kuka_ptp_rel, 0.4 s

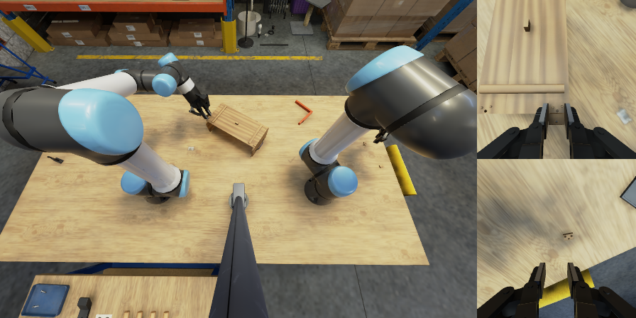R joints -63 -5 134 134 100 -119, 317 -726 116, -12 -17 -98, 82 -57 0, 30. L joints 1 2 120 105 65 54, 438 176 145, -26 -43 -87, -84 54 -2, 21. Camera -103 0 839, 38 0 -93, 1 -100 0

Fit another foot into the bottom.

L: PTP_REL {A1 1.08, A2 -0.14, A3 0.74, A4 1.10, A5 -0.29, A6 1.15}
L: GRIP(0.2)
